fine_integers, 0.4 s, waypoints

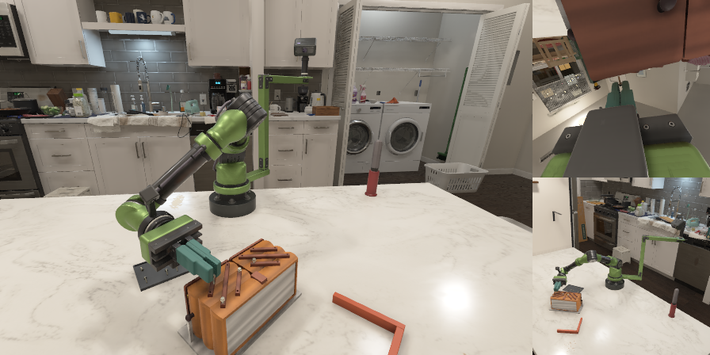R 353 -390 145, 99 3 -15, -3 100 3, 6. Camera 634 -599 417, -59 74 -33, 78 62 0
35318,-38979,14545,-4,17221,475,581

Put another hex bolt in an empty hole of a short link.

35305,-39946,13822,5,17223,445,0
